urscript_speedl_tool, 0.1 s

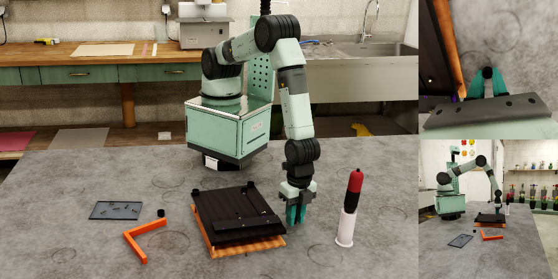R 250 688 984, 0 100 1, 91 0 41, 21. Camera 712, 0 40 92, 100 0 0

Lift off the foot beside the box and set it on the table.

speedl(in_tool([0.004, 0.005, 0.019, 0.00, 0.00, 0.00]), a=5)
rq_move(255)
